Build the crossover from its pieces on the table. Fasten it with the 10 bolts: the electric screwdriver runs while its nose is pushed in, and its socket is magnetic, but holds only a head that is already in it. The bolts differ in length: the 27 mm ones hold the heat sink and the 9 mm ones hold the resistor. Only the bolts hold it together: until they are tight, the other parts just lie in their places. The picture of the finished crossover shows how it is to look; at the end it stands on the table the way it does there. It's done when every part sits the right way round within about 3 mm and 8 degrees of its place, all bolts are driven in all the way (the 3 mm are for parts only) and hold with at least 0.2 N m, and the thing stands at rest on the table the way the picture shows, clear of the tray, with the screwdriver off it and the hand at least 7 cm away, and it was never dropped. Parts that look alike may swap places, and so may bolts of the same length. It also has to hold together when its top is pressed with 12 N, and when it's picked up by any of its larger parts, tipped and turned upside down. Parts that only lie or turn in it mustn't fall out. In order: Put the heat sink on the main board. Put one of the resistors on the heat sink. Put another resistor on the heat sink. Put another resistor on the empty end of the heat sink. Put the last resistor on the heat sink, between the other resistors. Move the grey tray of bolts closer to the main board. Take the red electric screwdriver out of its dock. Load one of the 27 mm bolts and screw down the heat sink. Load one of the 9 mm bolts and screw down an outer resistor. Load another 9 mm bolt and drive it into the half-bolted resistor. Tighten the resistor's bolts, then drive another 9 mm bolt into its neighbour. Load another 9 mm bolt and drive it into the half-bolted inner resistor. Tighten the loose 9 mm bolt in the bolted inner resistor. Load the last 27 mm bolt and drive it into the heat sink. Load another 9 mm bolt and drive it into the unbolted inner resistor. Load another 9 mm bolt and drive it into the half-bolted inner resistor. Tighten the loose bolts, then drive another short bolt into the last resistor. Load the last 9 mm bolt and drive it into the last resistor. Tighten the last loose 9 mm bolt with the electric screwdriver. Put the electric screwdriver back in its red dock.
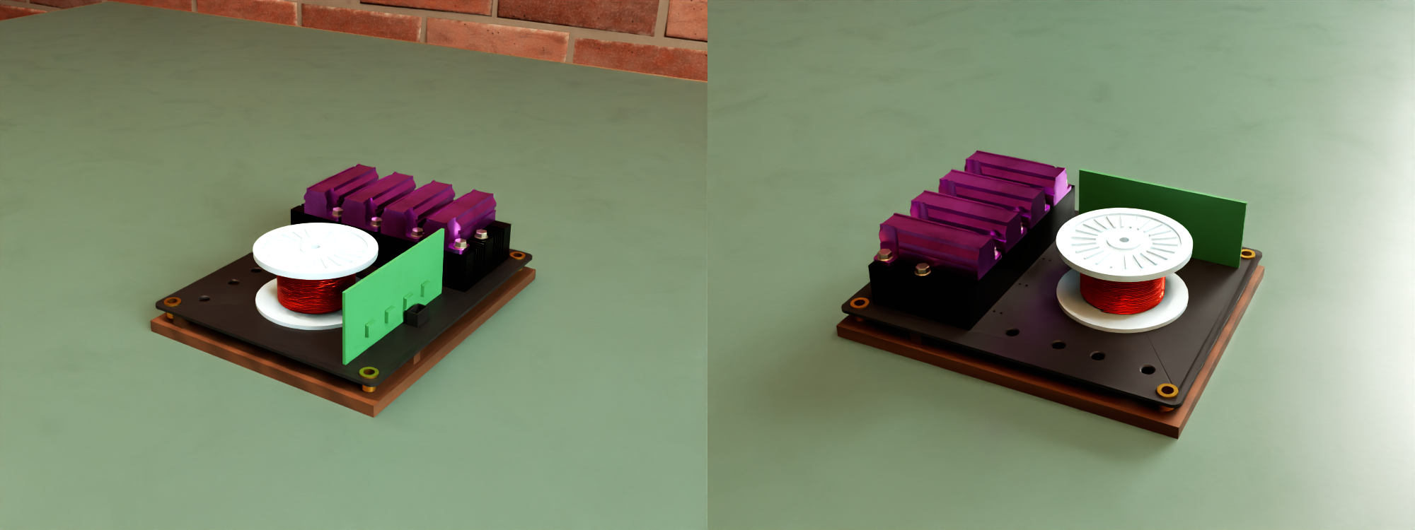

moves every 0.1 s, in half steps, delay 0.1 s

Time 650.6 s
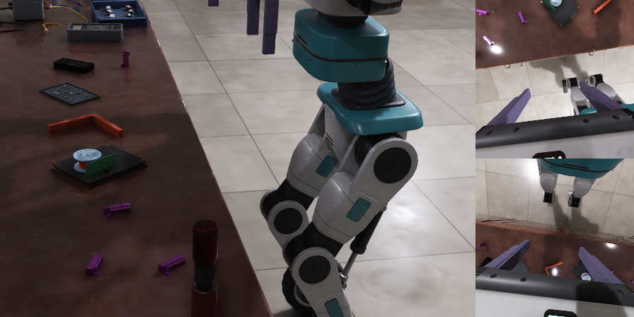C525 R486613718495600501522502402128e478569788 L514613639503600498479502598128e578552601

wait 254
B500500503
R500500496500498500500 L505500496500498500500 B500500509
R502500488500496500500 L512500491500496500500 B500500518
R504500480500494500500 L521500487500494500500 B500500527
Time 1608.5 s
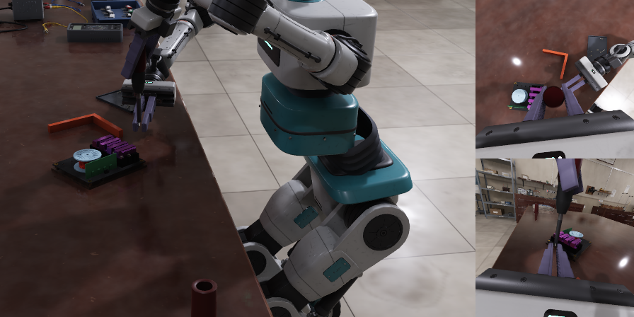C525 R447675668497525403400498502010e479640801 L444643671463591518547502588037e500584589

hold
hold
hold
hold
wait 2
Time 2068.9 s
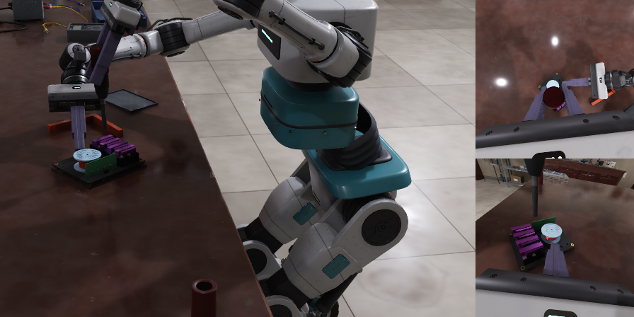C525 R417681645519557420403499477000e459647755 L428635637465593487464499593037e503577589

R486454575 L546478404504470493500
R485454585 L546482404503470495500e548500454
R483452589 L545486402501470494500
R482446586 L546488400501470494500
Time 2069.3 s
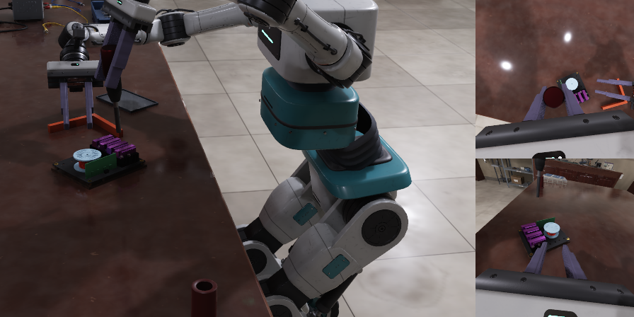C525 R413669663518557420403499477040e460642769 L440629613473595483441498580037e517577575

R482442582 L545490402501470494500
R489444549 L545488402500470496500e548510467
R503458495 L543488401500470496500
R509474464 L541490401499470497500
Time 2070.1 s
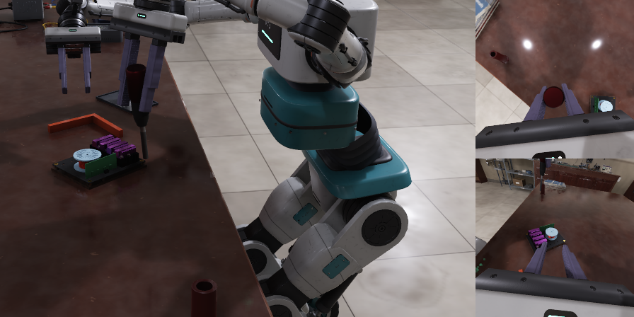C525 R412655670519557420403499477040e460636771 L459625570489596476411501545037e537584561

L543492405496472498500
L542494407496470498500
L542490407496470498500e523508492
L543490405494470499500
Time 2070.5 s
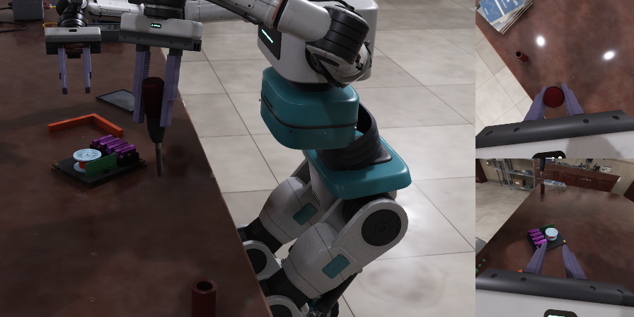C525 R412655671519557420403499477040e460636771 L467624551496596473404503527037e541588558

L544494403494470499500
L543498401494470499500
L543502401494470499500
L543504401491470500500
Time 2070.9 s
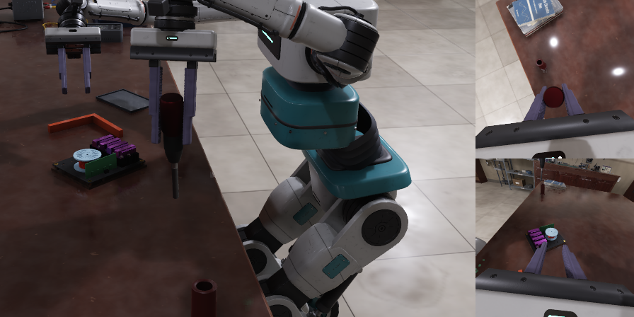C525 R412655671519557420403499477040e460636771 L477623529503595470400505504037e545590556

L541506401490470501500e504504497
L540510403490470501500
L539514405490468501500
L534522418490470501500
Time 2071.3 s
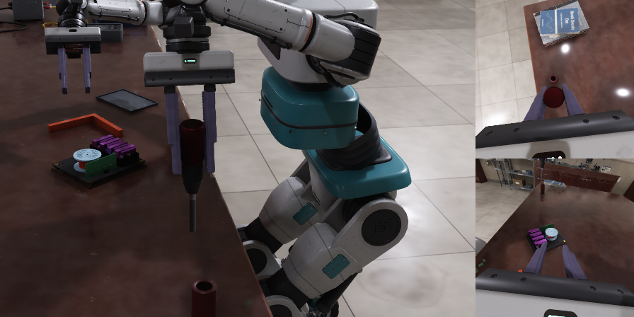C525 R412655671519557420403499477040e460636771 L486625507510594466402504480037e546592556

L524532440490476501500
L512534466491484500500
L503528486
L501516498
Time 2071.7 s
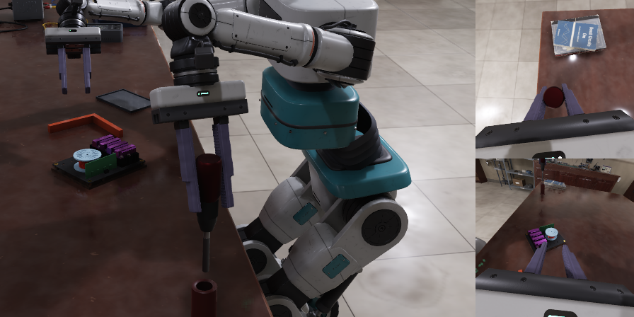C525 R412655671519557420403499477040e460636771 L492633493517591463408502461037e544595555

hold
hold
hold
hold
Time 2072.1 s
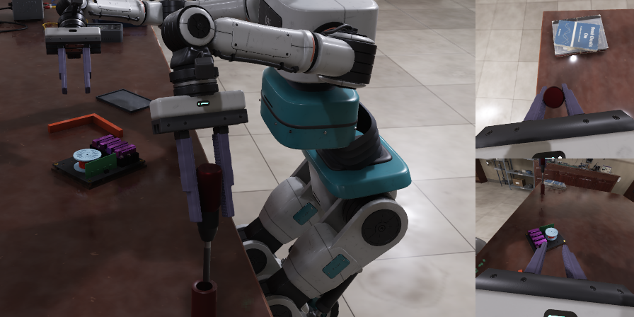C525 R412655671519557420403499477040e460636771 L492635493517591463408502462037e545596554

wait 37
L499502502
L499510502
L498520504
L498534504
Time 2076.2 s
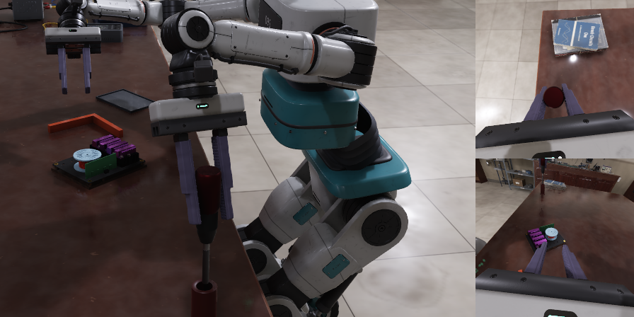C525 R412655671519557420403499477040e460636771 L492637494517591463408502462037e545596554

L501548503
L501556503e512532491
L499558502
L500552500502500501500
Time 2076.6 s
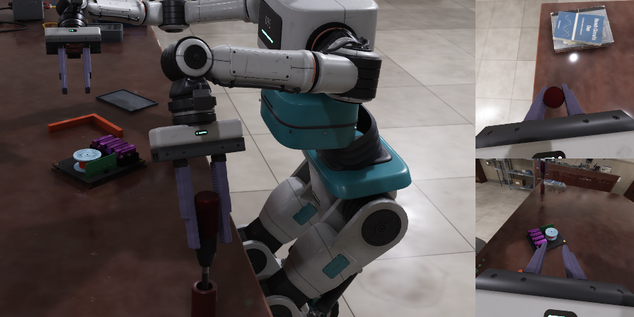C525 R412655671519557420403499477040e460636771 L492650494517591463408502462037e548603552

L499540502
L501528503
L500520500
L500512500
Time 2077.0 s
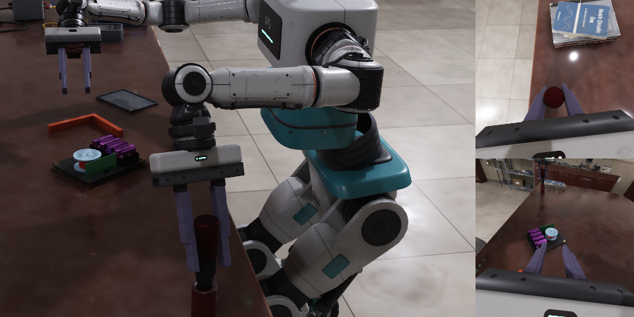C525 R412655671519557420403499477040e460636771 L492657494517591463408502462037e549605552

L500506500
L501504503
L501502503
hold
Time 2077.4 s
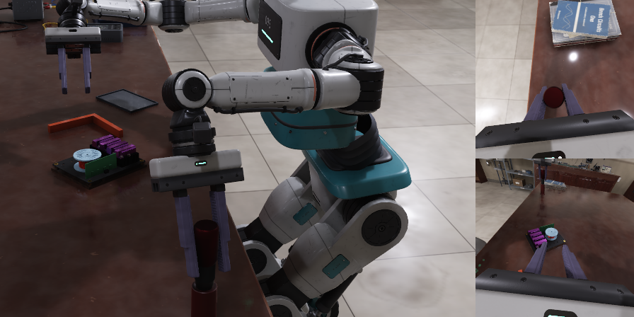C525 R412655671519557420403499477040e460636771 L492658494517591463408501462037e549606551

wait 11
L501500503501500498533
L501502503
hold
hold
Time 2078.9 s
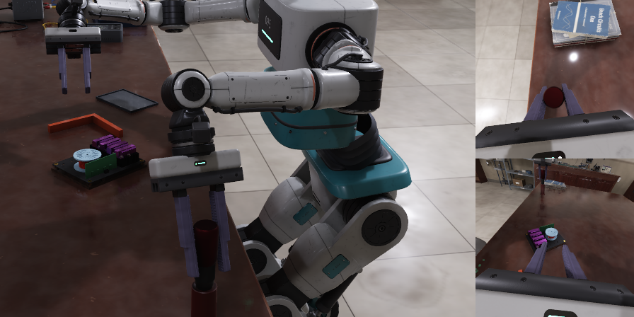C525 R412655671519557420403499477040e460636771 L491658494517591463408502462040e549606552

L502502501
hold
hold
L499494502
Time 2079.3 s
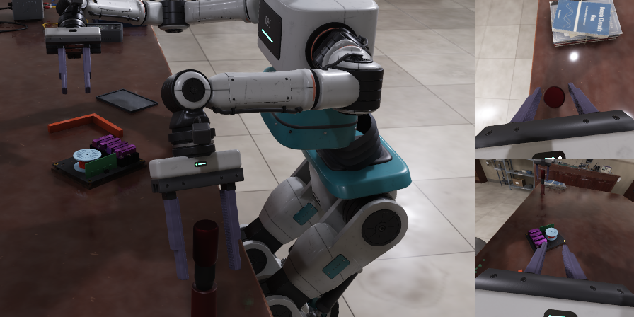C525 R412655671519557420403499477040e460636771 L492658494517591463408502462070e549606552

L497488505
L493472512
L492454518
L491440525
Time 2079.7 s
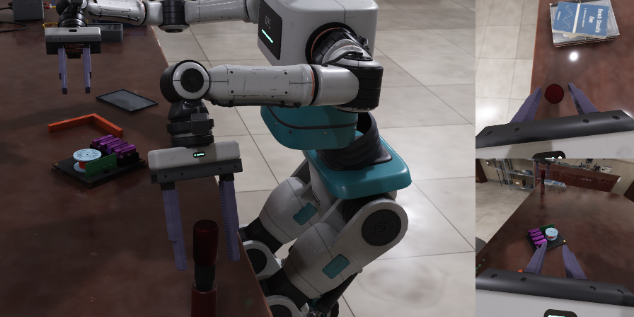C525 R412655671519557420403499477040e460636771 L490652496517591463408502462070e548604552

L490430531
L489430533
L489438528
L489454519
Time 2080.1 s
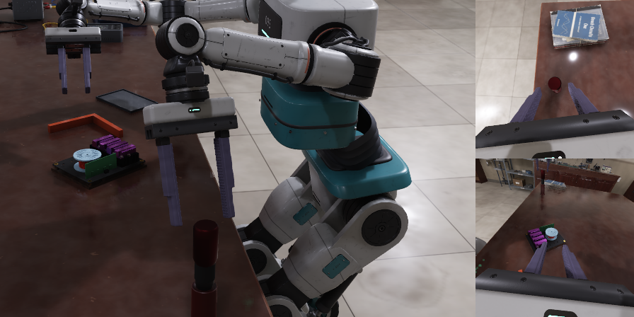C525 R412655671519556420403499477040e460636771 L488639502517591463408502462070e547600553

L493472512
L496486507
hold
hold
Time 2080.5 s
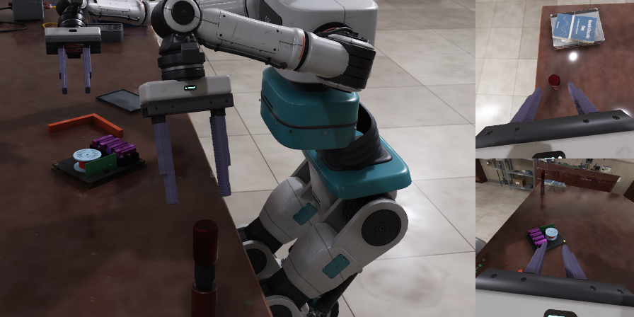C525 R412655671519557420403499477040e460636771 L487633505517591463408502462070e544597554

hold
hold
hold
hold
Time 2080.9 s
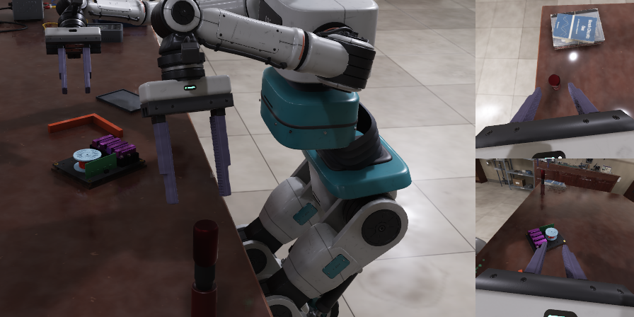C525 R412655671519557420403499477040e460636771 L487633505517591463408502462070e544597554

hold
hold
hold
hold
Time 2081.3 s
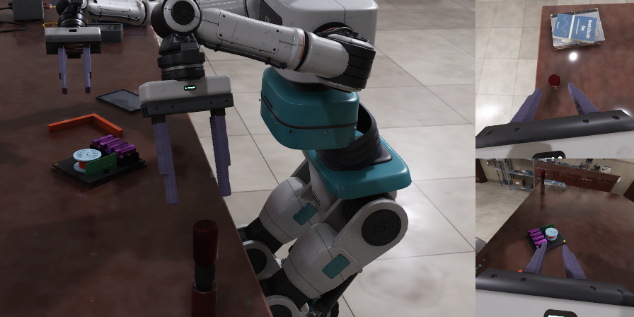C525 R412655671519557420403499477040e460636771 L487633505517591463408502462070e544597554

done
